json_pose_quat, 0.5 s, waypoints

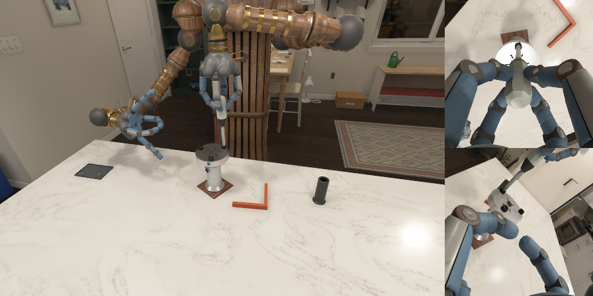R 613 -233 1015, 9 99 -9, 100 -9 1, 9, tips 0 -14 163, 146 0 157, 0 14 163, -144 0 159. L 607 22 1120, 2 1 -100, 1 100 1, 27, tips 0 22 178, 23 0 177, -1 -24 178, -23 0 178. Base. Camera 1384 189 1434, -83 -18 -53, -19 98 -5
{"right": {"position": [0.613, -0.233, 1.015], "rotation": [0.453, -0.544, -0.498, -0.501], "gripper": 0.009, "thumb": [0.000, -0.014, 0.163], "index": [0.146, 0.000, 0.157], "middle": [0.000, 0.014, 0.163], "ring": [-0.144, 0.000, 0.159]}, "left": {"position": [0.607, 0.022, 1.120], "rotation": [0.008, 0.004, 1.000, 0.007], "gripper": 0.027, "thumb": [0.000, 0.022, 0.178], "index": [0.023, 0.000, 0.177], "middle": [-0.001, -0.024, 0.178], "ring": [-0.023, 0.000, 0.178]}, "base": [0.000, 0.000, 0.000]}

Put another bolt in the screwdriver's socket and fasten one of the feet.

{"right": {"position": [0.609, -0.271, 1.015], "ring": [-0.147, 0.000, 0.157]}, "left": {"position": [0.607, 0.022, 1.113], "rotation": [0.007, 0.004, 1.000, 0.008], "gripper": 0.013, "thumb": [0.000, -0.001, 0.164], "index": [-0.007, 0.000, 0.158], "middle": [0.000, 0.008, 0.157], "ring": [0.008, 0.000, 0.157]}, "base": [0.000, 0.000, -0.001]}
